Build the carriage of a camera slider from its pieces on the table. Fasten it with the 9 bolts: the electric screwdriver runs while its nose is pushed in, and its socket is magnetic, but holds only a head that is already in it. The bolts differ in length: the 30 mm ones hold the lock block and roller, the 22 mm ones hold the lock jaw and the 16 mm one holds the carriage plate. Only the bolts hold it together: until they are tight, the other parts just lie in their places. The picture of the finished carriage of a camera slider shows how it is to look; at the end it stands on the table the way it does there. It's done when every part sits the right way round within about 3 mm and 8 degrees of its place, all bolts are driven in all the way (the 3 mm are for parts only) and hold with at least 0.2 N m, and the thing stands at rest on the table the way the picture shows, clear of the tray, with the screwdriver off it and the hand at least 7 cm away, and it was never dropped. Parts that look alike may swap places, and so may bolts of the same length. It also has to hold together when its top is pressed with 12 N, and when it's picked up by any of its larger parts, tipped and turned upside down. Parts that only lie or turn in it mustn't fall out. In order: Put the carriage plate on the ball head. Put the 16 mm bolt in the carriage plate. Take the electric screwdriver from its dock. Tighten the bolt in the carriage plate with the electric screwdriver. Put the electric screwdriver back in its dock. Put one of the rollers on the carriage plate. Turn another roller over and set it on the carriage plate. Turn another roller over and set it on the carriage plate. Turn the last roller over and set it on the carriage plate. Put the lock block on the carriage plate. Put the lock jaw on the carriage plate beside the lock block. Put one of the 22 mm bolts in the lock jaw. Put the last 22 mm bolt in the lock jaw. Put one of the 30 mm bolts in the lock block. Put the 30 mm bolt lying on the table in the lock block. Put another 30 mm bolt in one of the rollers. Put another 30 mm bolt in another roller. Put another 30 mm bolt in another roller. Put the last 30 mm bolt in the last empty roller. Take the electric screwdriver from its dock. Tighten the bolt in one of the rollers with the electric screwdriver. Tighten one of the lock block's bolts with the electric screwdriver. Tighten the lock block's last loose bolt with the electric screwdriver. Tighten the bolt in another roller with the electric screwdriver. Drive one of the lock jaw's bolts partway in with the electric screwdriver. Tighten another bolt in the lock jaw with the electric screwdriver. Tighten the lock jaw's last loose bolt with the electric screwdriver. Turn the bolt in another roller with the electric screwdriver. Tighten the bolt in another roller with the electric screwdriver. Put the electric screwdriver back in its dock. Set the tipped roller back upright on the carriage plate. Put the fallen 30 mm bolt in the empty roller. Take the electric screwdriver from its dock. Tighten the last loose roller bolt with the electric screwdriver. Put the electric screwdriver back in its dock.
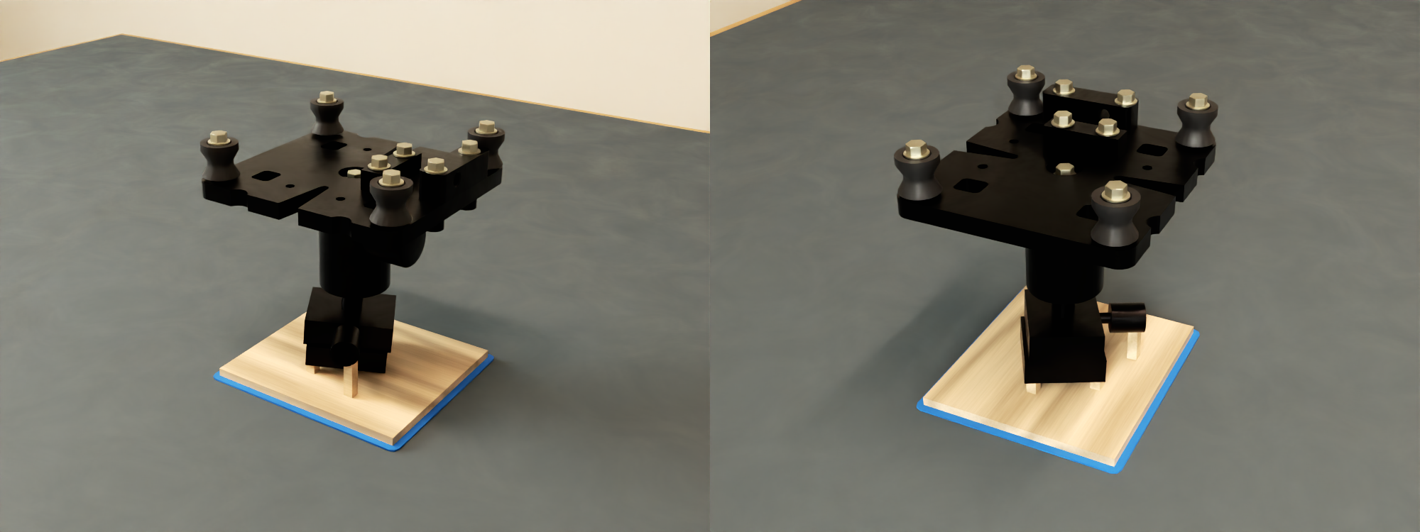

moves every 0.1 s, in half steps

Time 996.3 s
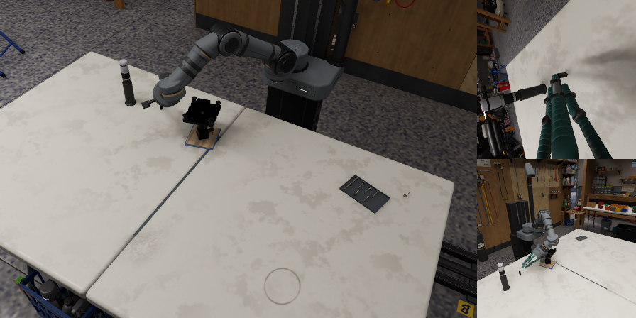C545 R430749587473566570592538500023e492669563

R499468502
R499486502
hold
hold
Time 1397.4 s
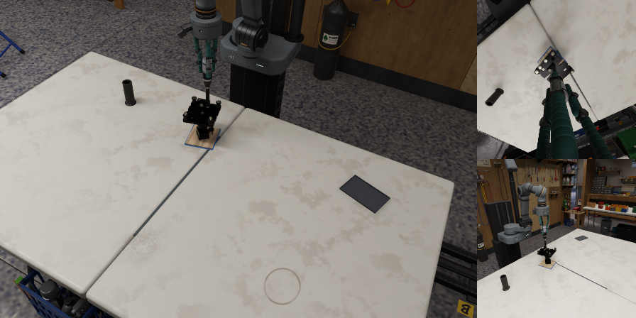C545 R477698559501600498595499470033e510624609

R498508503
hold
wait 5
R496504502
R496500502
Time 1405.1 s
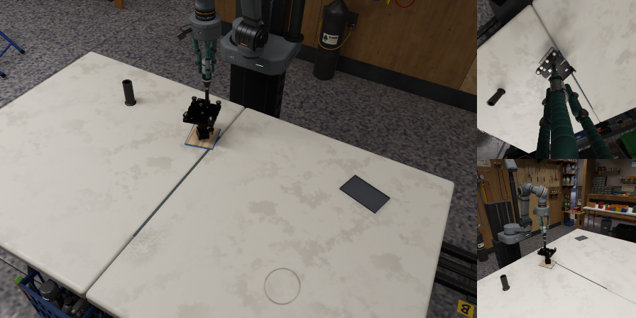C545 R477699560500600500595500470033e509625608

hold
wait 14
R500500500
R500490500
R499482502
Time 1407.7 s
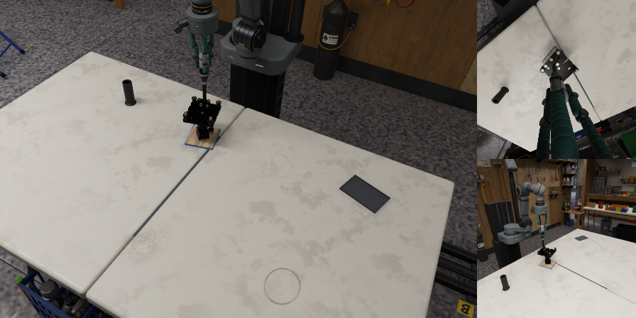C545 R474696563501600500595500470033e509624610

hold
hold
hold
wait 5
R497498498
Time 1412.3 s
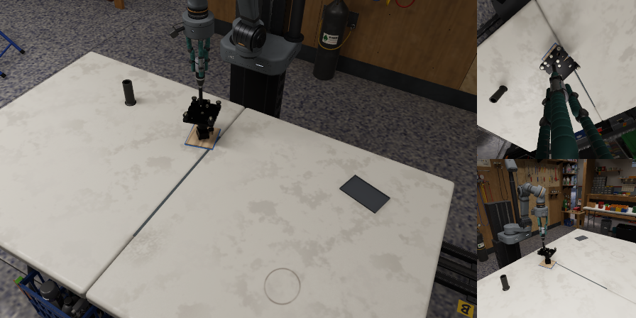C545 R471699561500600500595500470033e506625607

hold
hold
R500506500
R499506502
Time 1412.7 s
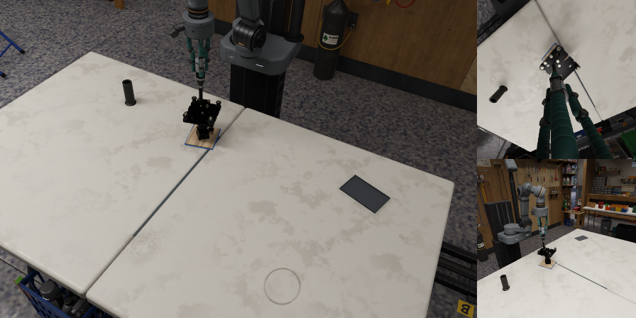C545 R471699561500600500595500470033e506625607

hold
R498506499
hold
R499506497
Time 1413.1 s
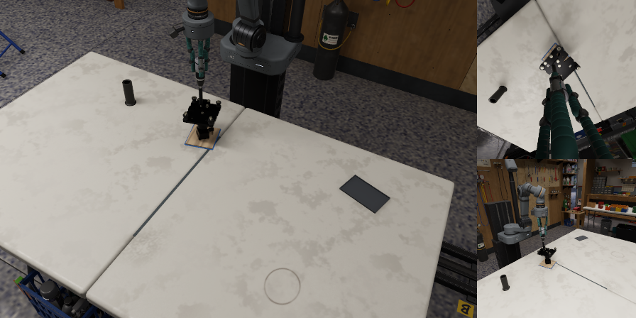C545 R471699561501600500595500470033e506625607

R501506498
hold
hold
R500506500
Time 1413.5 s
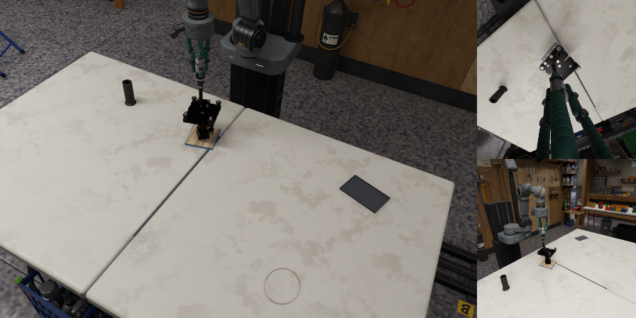C545 R471699561500600500595500470033e506625607

hold
hold
hold
R500506500
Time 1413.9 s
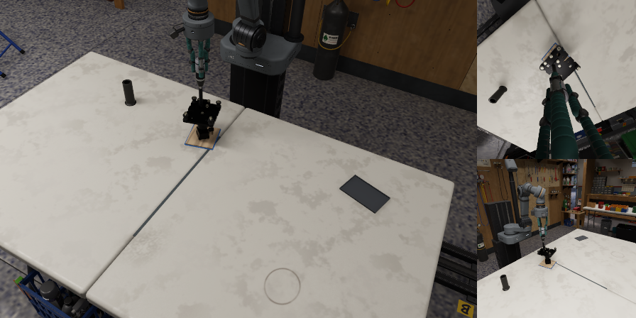C545 R471700561500600500595500470033e506625607

hold
R500506500
hold
hold
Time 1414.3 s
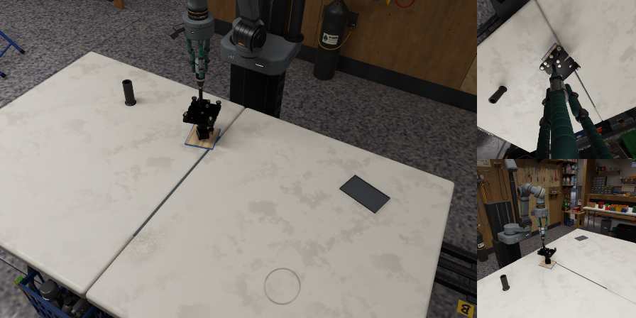C545 R471700561500600500595500470033e506625607

R500506500
hold
hold
R500506500
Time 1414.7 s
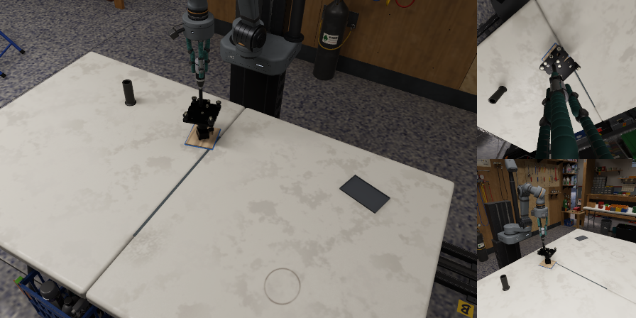C545 R471700561500600500595500470033e506625607

hold
hold
R501506498
hold
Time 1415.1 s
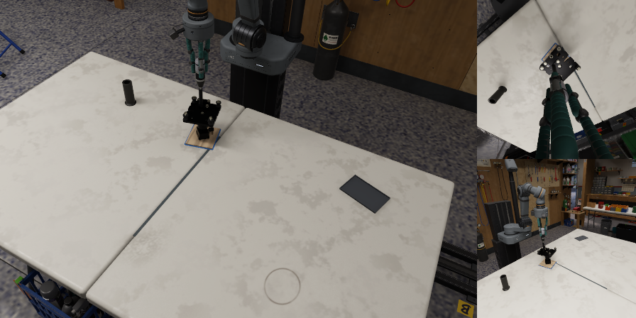C545 R471700561500600500595500470033e506625607

R500506500
hold
R500506500
hold
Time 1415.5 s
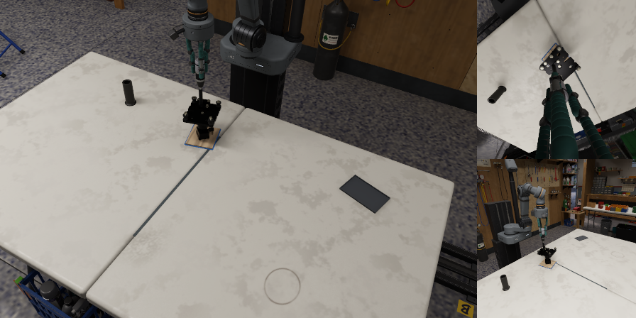C545 R471700561501600500596500471033e506625607

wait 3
R500506500
hold
hold
R501506498
hold
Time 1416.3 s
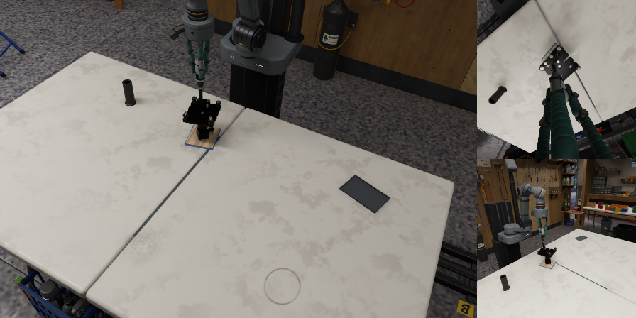C545 R471701561500600500595500470033e506625607

hold
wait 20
R500506500
hold
hold
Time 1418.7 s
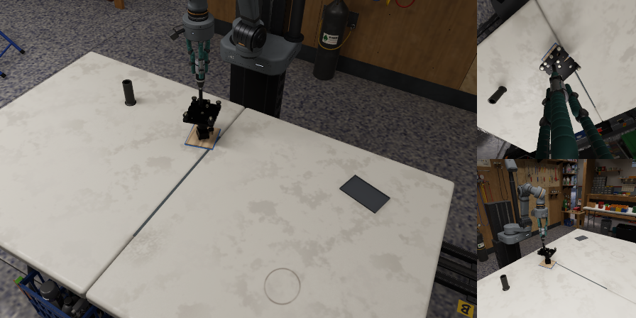C545 R471701561500600500595500470033e506625607

hold
hold
R501496498
R503484499
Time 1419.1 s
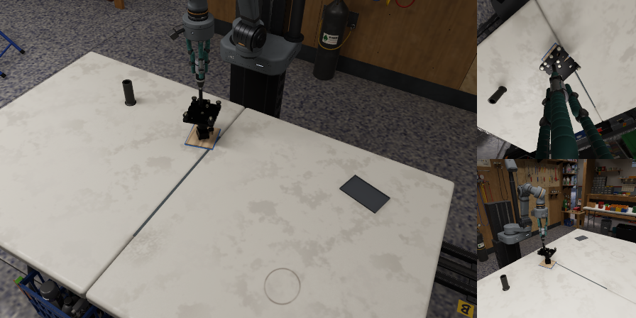C545 R471700561500600500595500470033e506625607

R503474499
R503460499
R517466496
R531484491
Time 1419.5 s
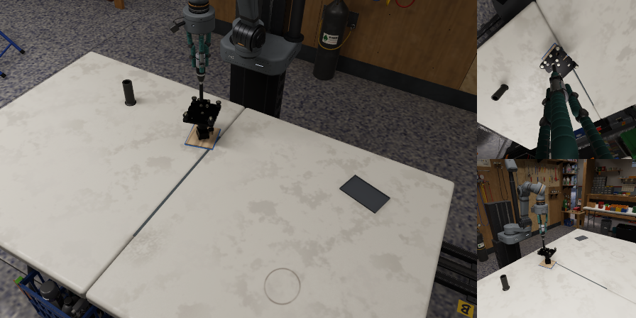C545 R472694561500600500595500470033e507625608

R532502490
R519516496
R506516499
R500508500
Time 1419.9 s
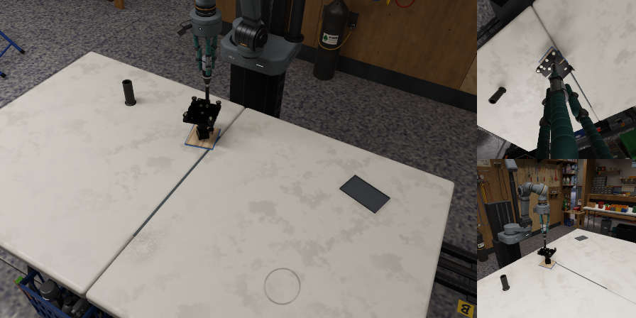C545 R477696559500600500595500470033e509625608

R499504502
R501504503
hold
R499502502
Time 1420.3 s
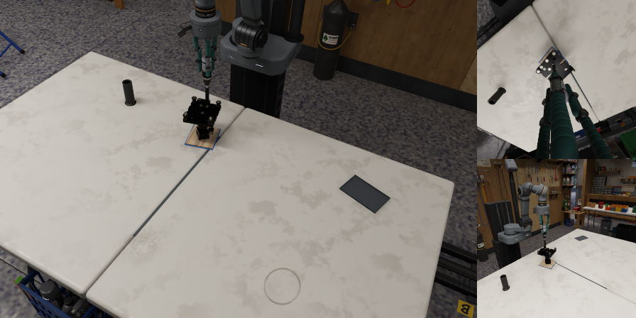C545 R477697559500600500595500470033e509625608

R500504500
R502508501
R502508501
R499508502
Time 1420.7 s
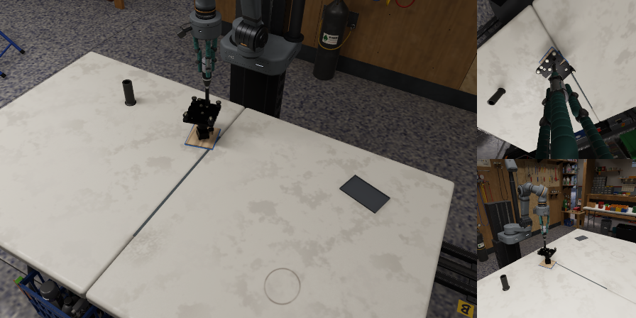C545 R477698560500600500595500470033e510625608

hold
hold
R500506500
hold
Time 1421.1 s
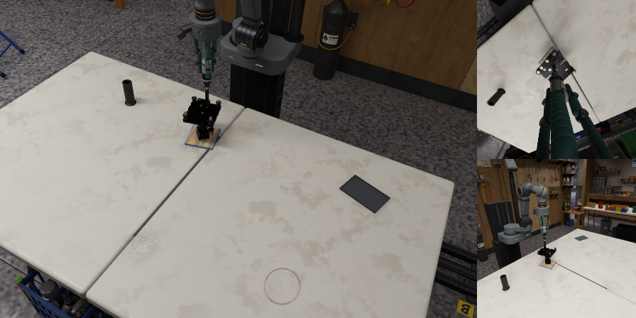C545 R477699560500600500595500470033e510625608

hold
hold
hold
hold
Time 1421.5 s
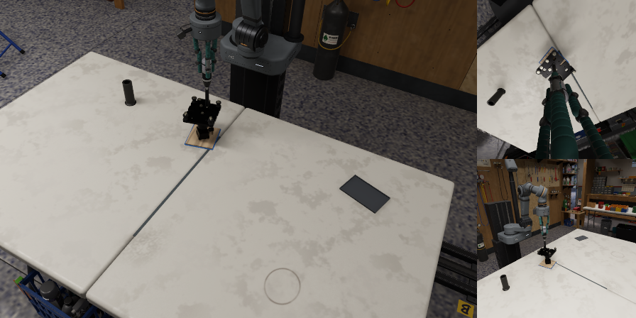C545 R477699560500600500595500470033e510625608

R500504500
hold
R501504498
R501506498
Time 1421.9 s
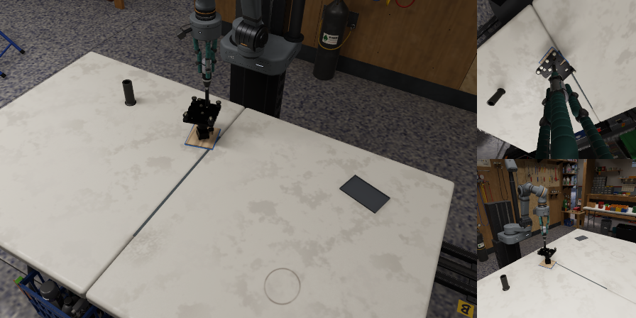C545 R477699560500600500595500470033e510625608

hold
hold
R500504500
hold
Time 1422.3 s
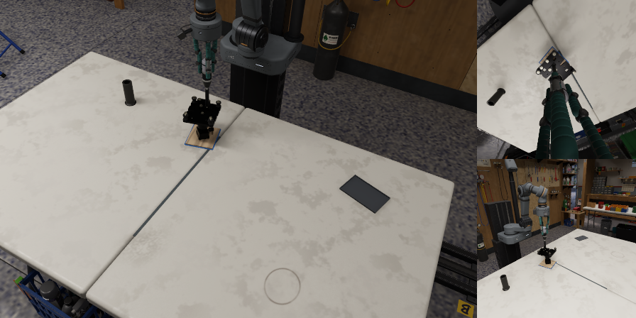C545 R477699560500600500595500470033e510625608

R500506500
hold
hold
hold
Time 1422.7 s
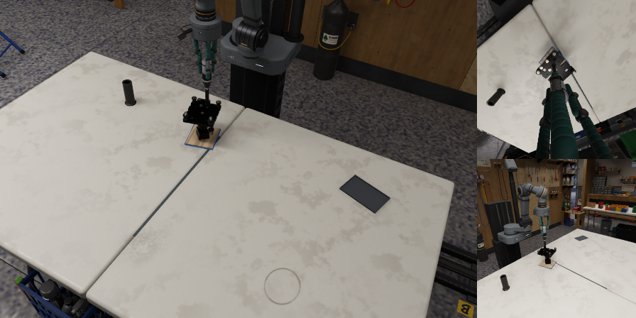C545 R477700560500600500595500470033e510625608

R500506500
hold
hold
hold
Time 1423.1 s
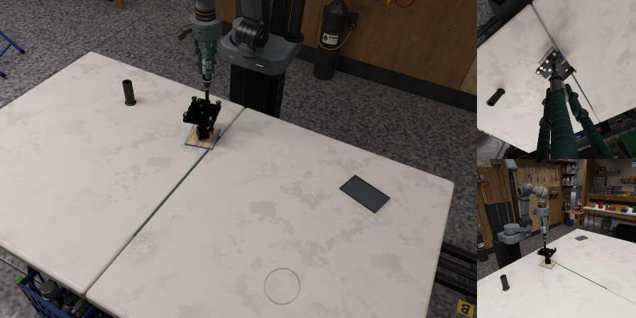C545 R477700560500600500595500470033e510625608

R501506498
hold
hold
R500506500
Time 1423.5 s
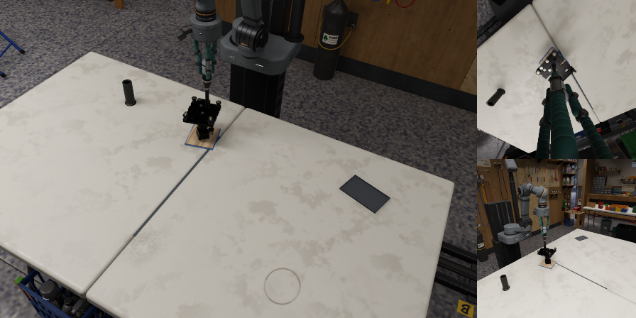C545 R477700560500600500595500470033e510625608

hold
hold
hold
hold
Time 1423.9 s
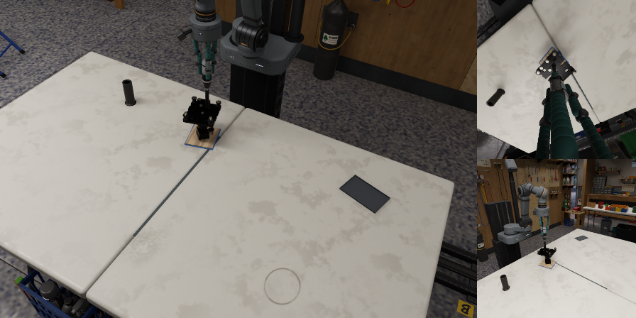C545 R477700560500600500595500470033e510625608

R500506500
hold
hold
R501506498
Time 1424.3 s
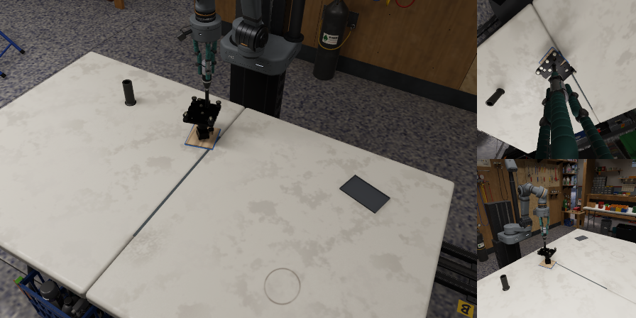C545 R477700560500600500595500470033e510625608

hold
hold
hold
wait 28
R500498500
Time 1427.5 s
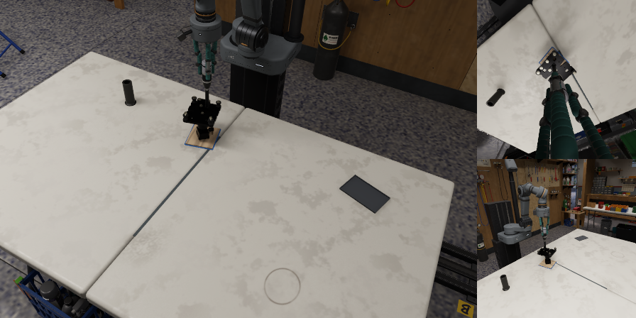C545 R477701560500600500595500470033e510625608

R502488501
R502478501
R501468498
R501466491
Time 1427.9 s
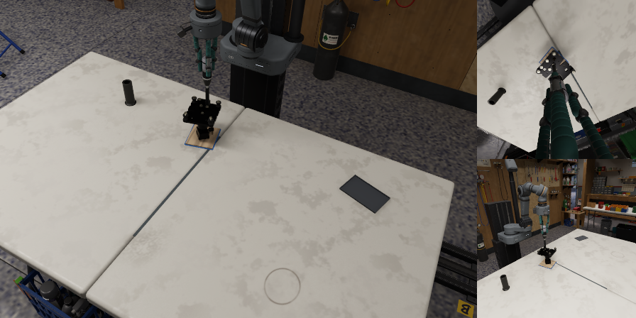C545 R477696560500600500595500470033e509625608

R504470479
R508480453
R514490429
R516496422
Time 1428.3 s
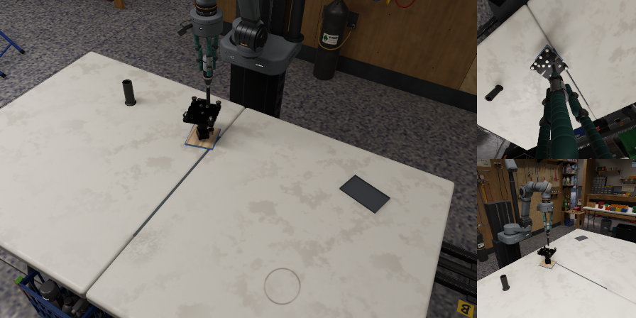C545 R479692550501600501595500470033e506626600

R513500430
R509502451
R506508471
R504508486
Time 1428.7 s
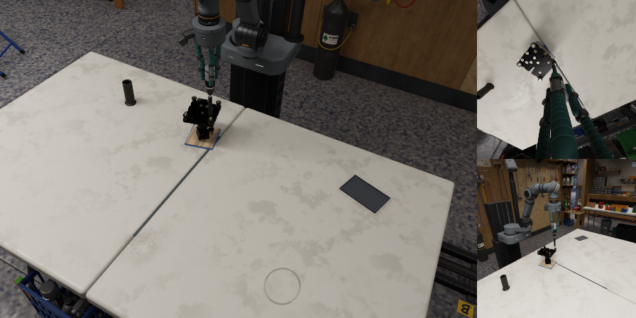C545 R481693539501600501595500470033e504630591

R502504497
R501502503
hold
R499502502
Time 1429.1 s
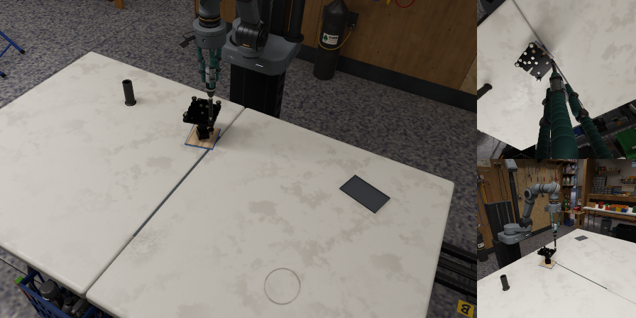C545 R481694539500600500595500470033e504630591

R500504500
R500506500
R500506500
R500508500
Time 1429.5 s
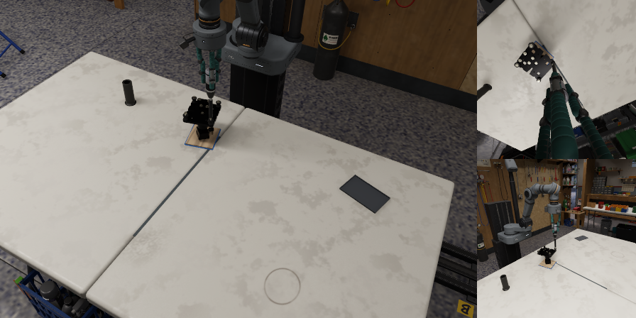C545 R481695539501600500595500470033e505630591

R501510498
R501510498
hold
hold
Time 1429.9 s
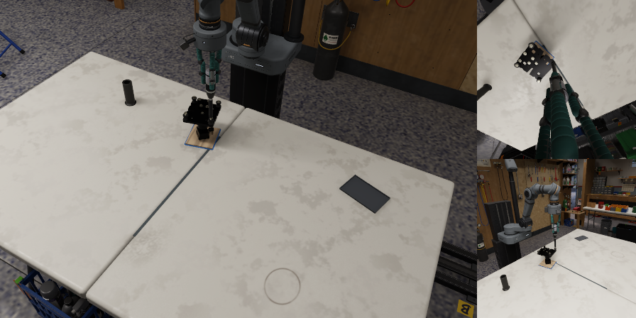C545 R481696539500600500595500470033e505630591

hold
hold
hold
hold
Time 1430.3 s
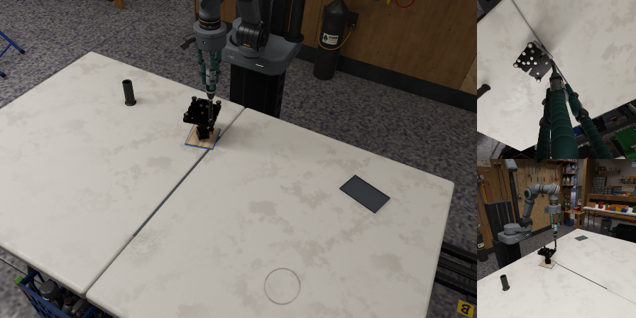C545 R482696539500600500595499470033e505630591

hold
R499500497
R498496499
R501494498
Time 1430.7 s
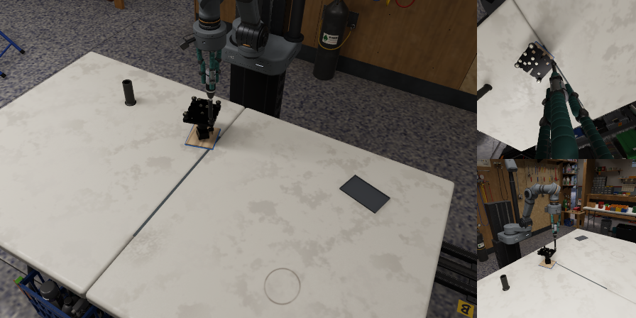C545 R481695539501600501595500470033e505630591

R501490498
R504488500
R508490505
R514496511
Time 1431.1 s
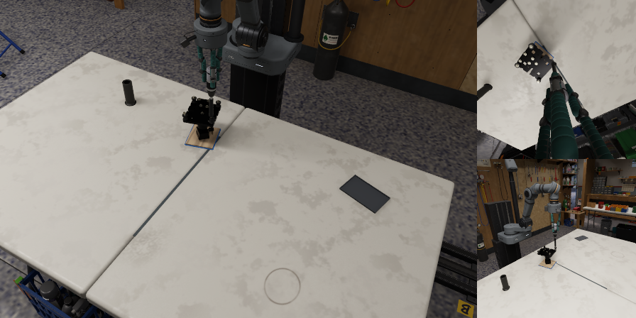C545 R482694539500600500595500470033e505630592

R517496511
R512498507
R505500503
hold
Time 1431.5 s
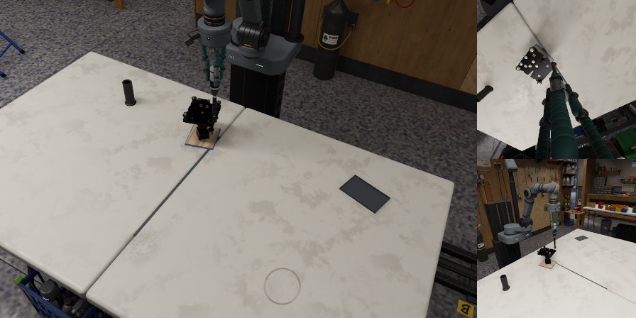C545 R485694541500600500595500470033e507629594

hold
hold
hold
hold
